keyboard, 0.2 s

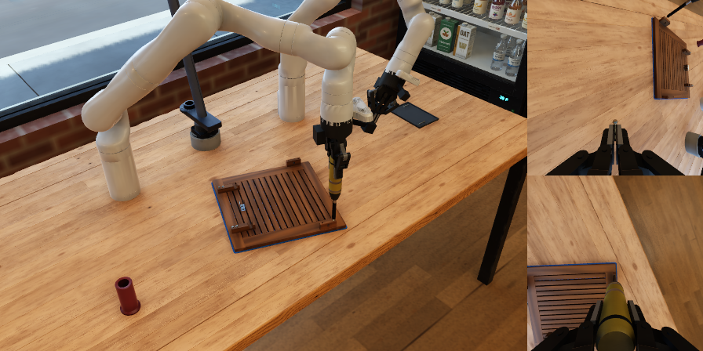R 147 796 1075, 3 100 -1, 23 -1 -97, 33. L 317 908 1484, -46 81 -36, -80 -55 -23, 2. Camera 1770, -2 61 80, 100 4 0

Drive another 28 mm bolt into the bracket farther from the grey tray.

R> x10 L> a11 s14 k5 e6 l1 x1
